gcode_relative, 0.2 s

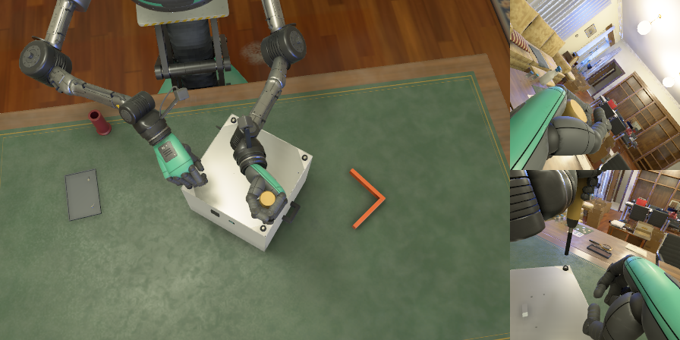R 644 18 281, 17 46 -87, 94 18 28, 2, tips 18 35 106, 18 59 108, 6 44 74, -10 40 66, -21 39 59. L 825 116 434, 86 -50 10, -50 -86 -8, 0, tips 36 -63 103, 20 -36 70, 5 -34 69, -9 -33 63, -22 -32 59. Base. Camera 1037 90 1296, -36 5 -93, 14 99 0

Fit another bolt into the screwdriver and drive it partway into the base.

T1 G91 G1 X0.3 Y-0.2 Z-0.2 A0.0 B0.0 C0.0 S1.3
M100 (base) -27.0 16.4 0.0
